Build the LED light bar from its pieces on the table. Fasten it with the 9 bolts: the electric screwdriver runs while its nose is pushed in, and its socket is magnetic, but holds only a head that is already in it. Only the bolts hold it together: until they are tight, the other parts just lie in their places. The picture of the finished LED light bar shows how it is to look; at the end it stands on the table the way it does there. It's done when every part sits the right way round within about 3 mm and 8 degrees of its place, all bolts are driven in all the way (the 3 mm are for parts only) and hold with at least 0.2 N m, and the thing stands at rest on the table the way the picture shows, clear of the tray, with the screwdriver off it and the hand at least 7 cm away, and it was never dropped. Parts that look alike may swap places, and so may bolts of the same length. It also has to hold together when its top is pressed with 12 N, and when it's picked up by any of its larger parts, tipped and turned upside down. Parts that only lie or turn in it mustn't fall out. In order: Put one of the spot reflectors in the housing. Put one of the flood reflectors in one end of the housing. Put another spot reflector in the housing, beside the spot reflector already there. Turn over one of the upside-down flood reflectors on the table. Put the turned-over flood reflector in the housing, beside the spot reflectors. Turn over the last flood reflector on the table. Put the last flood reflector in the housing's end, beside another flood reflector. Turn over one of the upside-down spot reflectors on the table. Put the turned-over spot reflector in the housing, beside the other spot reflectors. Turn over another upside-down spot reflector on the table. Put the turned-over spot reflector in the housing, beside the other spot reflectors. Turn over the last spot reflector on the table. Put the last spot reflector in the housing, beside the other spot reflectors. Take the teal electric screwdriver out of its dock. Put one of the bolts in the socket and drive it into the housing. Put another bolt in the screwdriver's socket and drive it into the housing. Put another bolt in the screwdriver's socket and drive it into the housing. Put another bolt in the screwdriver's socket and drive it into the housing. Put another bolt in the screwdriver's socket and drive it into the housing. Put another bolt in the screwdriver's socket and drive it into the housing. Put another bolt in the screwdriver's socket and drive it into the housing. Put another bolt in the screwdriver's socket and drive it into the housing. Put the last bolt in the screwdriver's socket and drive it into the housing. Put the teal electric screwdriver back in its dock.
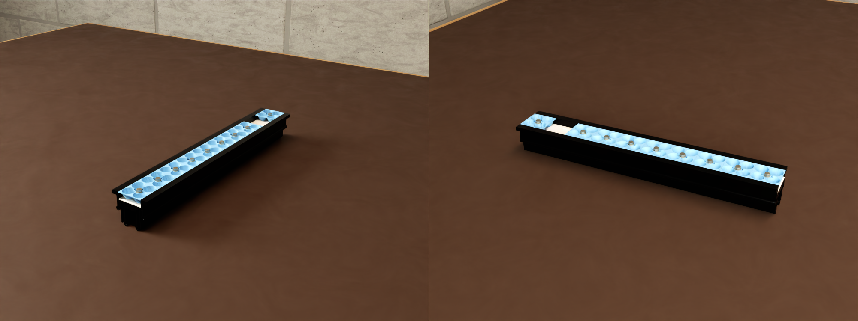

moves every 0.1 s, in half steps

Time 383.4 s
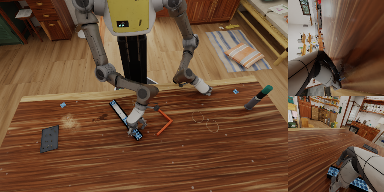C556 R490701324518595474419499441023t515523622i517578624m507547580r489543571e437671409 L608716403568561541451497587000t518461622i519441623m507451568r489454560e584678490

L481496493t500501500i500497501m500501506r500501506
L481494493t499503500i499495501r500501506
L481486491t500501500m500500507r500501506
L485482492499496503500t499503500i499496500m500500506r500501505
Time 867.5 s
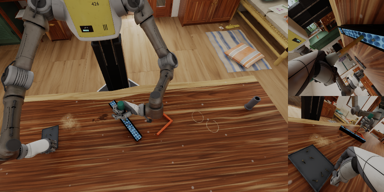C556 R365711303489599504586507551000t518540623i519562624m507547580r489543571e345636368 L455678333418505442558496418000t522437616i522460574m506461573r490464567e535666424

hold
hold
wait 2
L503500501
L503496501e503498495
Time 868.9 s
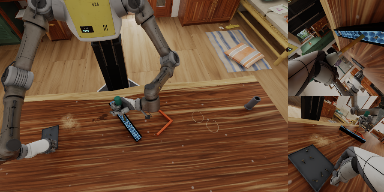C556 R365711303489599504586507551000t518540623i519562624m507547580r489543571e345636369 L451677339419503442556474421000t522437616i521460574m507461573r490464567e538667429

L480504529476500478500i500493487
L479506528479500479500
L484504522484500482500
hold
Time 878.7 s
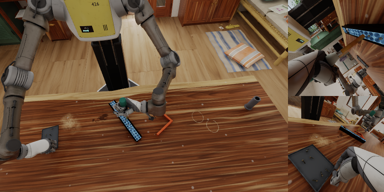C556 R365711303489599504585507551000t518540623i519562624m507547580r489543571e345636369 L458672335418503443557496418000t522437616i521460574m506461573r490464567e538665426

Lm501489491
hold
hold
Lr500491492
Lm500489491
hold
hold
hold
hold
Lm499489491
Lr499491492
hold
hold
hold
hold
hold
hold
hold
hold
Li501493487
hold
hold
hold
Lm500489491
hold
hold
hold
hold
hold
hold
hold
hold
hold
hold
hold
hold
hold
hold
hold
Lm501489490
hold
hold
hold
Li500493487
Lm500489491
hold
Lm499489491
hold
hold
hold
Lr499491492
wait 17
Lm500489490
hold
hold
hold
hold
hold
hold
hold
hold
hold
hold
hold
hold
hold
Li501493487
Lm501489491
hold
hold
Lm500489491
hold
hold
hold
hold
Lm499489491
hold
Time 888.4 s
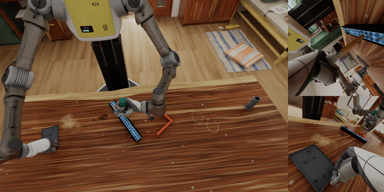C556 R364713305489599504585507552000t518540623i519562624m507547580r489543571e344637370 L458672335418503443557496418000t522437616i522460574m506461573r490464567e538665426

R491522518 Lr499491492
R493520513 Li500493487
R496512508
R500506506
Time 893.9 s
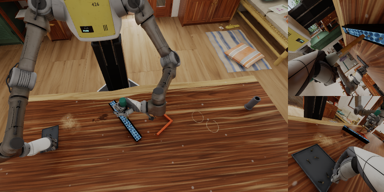C556 R363715306489599504584507553000t519546623i520557623m507548571r489545564e344642372 L458672335418503443557496418000t522437616i522460574m506461573r490464567e538665426

hold
Lr500491492
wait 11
Li501493487r499492492
hold
hold
hold
hold
hold
hold
hold
hold
hold
R502496506
R505494509503504503500
R508490512508508504500
R513488515512510505500
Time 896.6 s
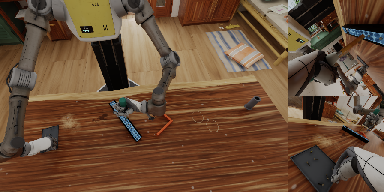C556 R364714307487599507586507551000t519546623i520557623m507548571r489545564e344642372 L458672335418503443557496418000t522437616i522460574m506461573r490464567e538665426

R516486516513512507500
R516486516515514508500
R514486517514514506500 Li500493487r499491491
R514486517514514506500
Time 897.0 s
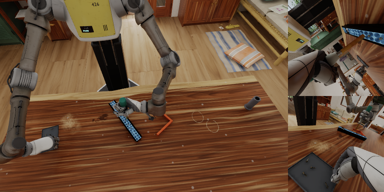C556 R367712310484597518590507544000t519546623i520557623m507548571r489545564e346642371 L458672335418503443557496418000t522437616i522460574m506461573r490464567e538665426

R514488519514514506500
R516486516516514505500
R514486517516514505500
R514488517514514504500
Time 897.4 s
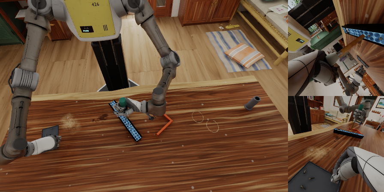C556 R370710314482594531594506535000t519546623i520557623m507548571r489545564e349641370 L458672335418503443557496418000t522437616i521460574m506461573r490464567e538665426

R514488517514514504500
R512488517516514503500
R512486517516514503500
R512486517516514503500
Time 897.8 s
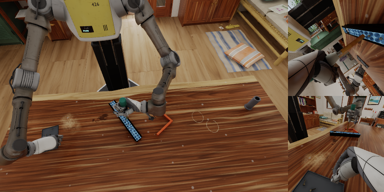C556 R372708317484589542596505526000t519546623i520557623m507548571r489545564e351641370 L458672335418503443557496418000t522437616i521460574m506461573r490464567e538665426

R512486517516514503500 Lr499491492
R512488517516514503500
R512488517515514501500
R512488519515514501500
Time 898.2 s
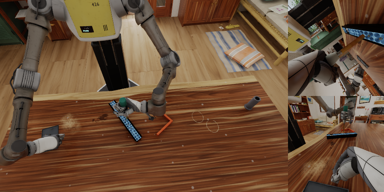C556 R375705320487583554599505516000t519546623i520557623m507548571r489545564e352641369 L458673335418503443557496418000t522437616i521460574m506461573r490464567e538665426

R512488519515514501500
R512488519515514501500
R512486519517514501500
R512486519516514499500e505490494
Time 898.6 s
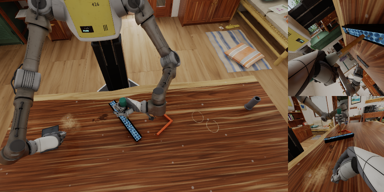C556 R378703324492576564600505507000t519546623i520557623m507548571r489545564e352642370 L458672335418503443557496418000t522437616i521460574m506461573r490464567e538665426

R512486519516514499500
R510488520516514499500e491492497
R510488520516514499500
R510486518515514500500
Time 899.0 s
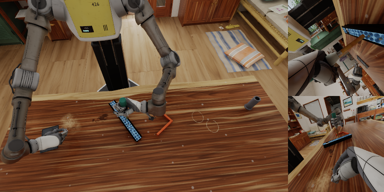C556 R381700327499568573600505498000t519546623i520557623m507548571r489545564e349642371 L458673335418503443557496418000t522437616i521460574m506461573r490464567e538665426

R510488518516514497500e492500502
R510488518516514497500
R509488516516514497500e490494501 Li501493487
R510488518516514497500
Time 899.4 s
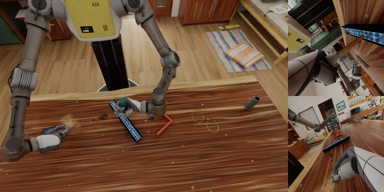C556 R384698330507559580599504488000t519546623i520557623m507548571r489545564e345643373 L458672335418503443557496418000t522437616i521460574m506461573r490464567e539665425

R510488520516514497500
R510490520515516495500 Lr500491492
R512488519515516495500t501504498
R512488519515514495500
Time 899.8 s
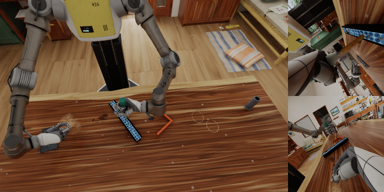C556 R386696333516551585598503480000t519546623i520557623m507548571r489545564e340647376 L458672335418503443557496418000t522437616i522460574m506461573r490464567e538665425

R512490519515514495500
R512490517515514495500
R510488518517514495500
R510486520517514493500 Lr499491492
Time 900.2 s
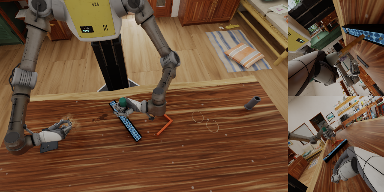C556 R390693337527539588595503470000t519546622i520557623m507548571r489545564e337651381 L458672335418503443557496418000t522437616i522460574m506461573r490464567e538665425

R510488520515514493500
R512488519515514493500 L501494502
R512492519515514493500 L499484503i500493487
R510492520515514493500 L497470503e508486491
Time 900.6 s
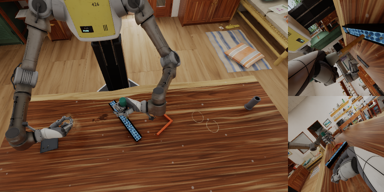C556 R393691341537528589592503461000t519546622i520557623m507548571r489545564e333655387 L458671335418503443557496418000t522437616i522460574m506461573r490464567e539665425

R510490520514514491500 L490446503
R510490520514514491500 L485424505
R510490520516514491500 L473414508e515476481
R510490520514514491500 L459412511
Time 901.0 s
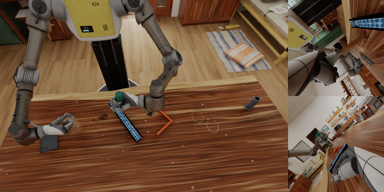C556 R395689345547516587588502452000t519546622i520557623m507548571r489545564e330660393 L454658336418504442557496418000t522437616i521460574m506461573r490464567e542660423

R510490518514514491500 L442422514
R510490518514514491500 L428430517
R509490520513514489500 L422436518e485486465
R509490520513514489500 L422440518
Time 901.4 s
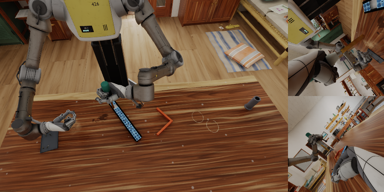C556 R398686348556504583583502444000t519546622i520557623m507548571r489545564e327664401 L440643338418504443557496418000t522437616i521460574m506461573r490464567e540657417

R510490520513514489500 L421452521500502500500
R512490519513514489500 L416462520
R512490519513514489500 L411478518e462496460
R512488519513514488500 L407492517
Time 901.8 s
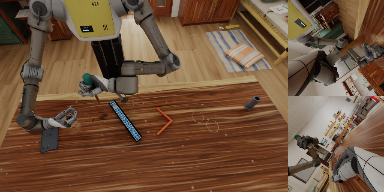C556 R401684351564492577577502436000t519546622i520557623m507548571r489545564e325669409 L422635342418503443557496418000t522437616i521460574m506461573r490464567e534656409

R513488521511514488500 L405498518499502498500
R513488521511514488500 L405500519
R513490521511514488500 L409502518r499491492
R512492517512512490500 L419506517
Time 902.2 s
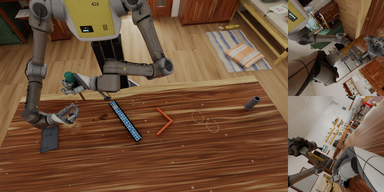C556 R404681355570481569570501429000t519546622i520557623m507548571r489545564e325674419 L402635345417504444556495417000t522437616i521460574m506461573r490464567e523657402

R511494513508510493500 L445518513
R507494508505506494500 L473526508
L493524504
L501518502502500499500
